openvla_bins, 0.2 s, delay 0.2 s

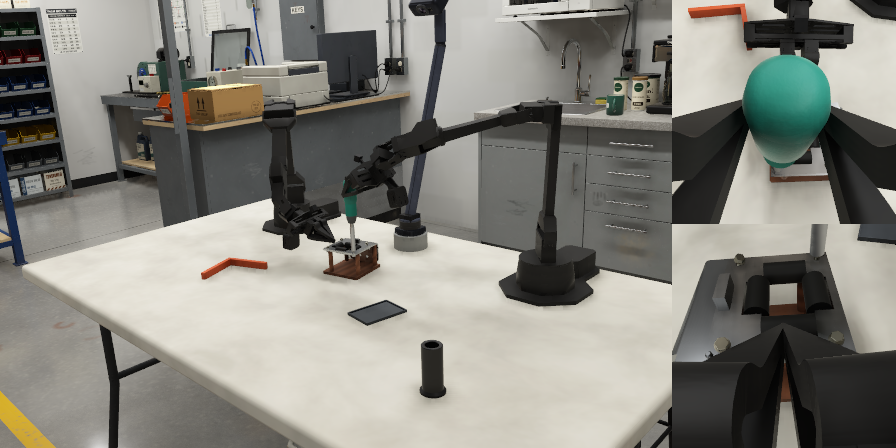R -13 45 1803, 74 55 -39, -60 26 -76, 0. L 36 -78 1683, -55 49 67, 65 -26 72, 34. Camera 632, -6 -96 -28

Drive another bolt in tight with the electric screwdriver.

128 128 128 128 128 128 0 128 129 128 128 127 128 93
